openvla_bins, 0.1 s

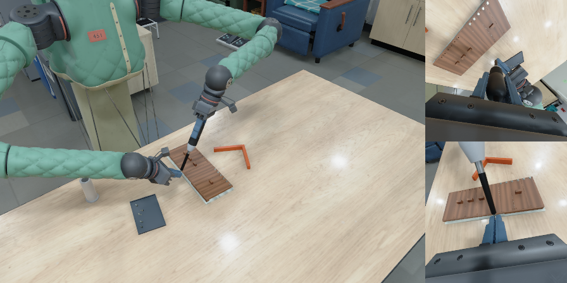R -128 119 1194, 60 20 78, 62 50 -60, 2. L -56 -29 1145, -37 87 33, -28 24 -93, 32. Base. Camera 1693, -2 -76 -65

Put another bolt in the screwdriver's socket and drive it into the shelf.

128 128 128 128 128 128 0 128 129 128 128 128 128 0 128 128 128
